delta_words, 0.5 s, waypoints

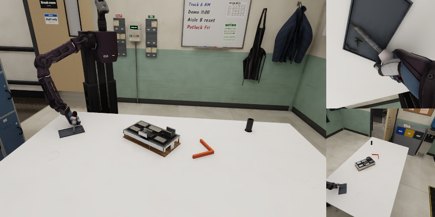R -539 645 1198, 89 34 30, -36 93 3, 0, tips 30 53 86, 16 29 60, 5 27 60, -7 24 57, -18 24 56. Base. Camera 671, 1 41 91, 100 -2 0

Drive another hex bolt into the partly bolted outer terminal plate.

R right 1 up 1 near 3 cw 1 tipright 5t499502499i501510486m500511490r498511489l499511481 B500500500
